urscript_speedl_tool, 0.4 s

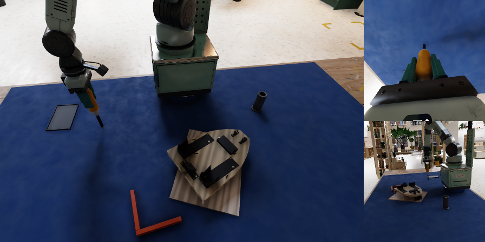R -318 472 503, 0 100 1, 10 1 -99, 35. Camera 633, 1 75 66, 100 -2 0

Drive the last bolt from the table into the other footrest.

speedl(in_tool([0.000, 0.000, 0.005, 0.00, 0.00, 0.00]), a=5)
rq_move(254)
